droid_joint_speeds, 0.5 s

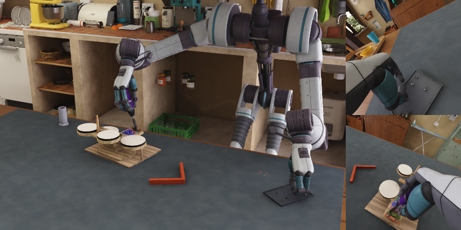R joints 43 65 -5 120 62 -78 39, 641 -399 951, -6 21 -98, 99 -8 -8, 24, tips 21 35 153, 34 78 154, 9 82 154. L joints 46 13 0 108 -3 -90 28, 753 330 789, 4 -2 -100, -88 -47 -3, 0, tips 24 -45 133, 27 -72 135, 8 -54 93. Torso joints 420. Base. Camera 2017 472 1547, -84 -41 -37, -44 90 0

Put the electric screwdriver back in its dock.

[0.00, 0.00, 0.00, 0.00, 0.00, 0.00, 0.00, 0.92, 0.000, 0.000, 0.000, 0.000, 0.000, 0.000, 0.000, 0.000, 0.000, 0.00, 0.00, 0.00, 0.00, 0.00, 0.00, 0.00, 1.00, 0.000, 0.000, 0.000, 0.000, 0.000, 0.000, 0.000, 0.000, 0.000, 0.000, 0.000, 0.000, 0.000]
